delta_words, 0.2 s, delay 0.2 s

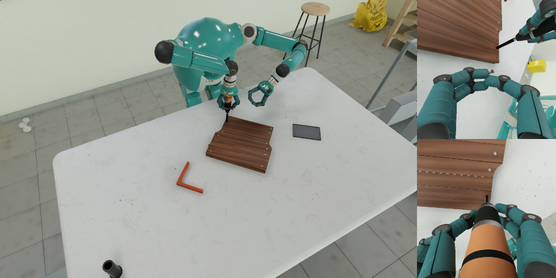R 91 921 990, 0 100 -1, -97 0 23, 25, tips 0 -21 145, 12 22 146, -12 19 146. L 225 959 1055, -66 67 -34, -75 -58 32, 0, tips 0 6 128, 12 -4 129, -12 -4 130. Base. Camera 1065, -1 77 64, 100 1 0

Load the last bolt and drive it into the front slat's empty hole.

R left 1 down 2 ccw 1 close 15t500515495i500484495m500492497 L right 1 near 1t500499499i500501500m500501499 B500500500
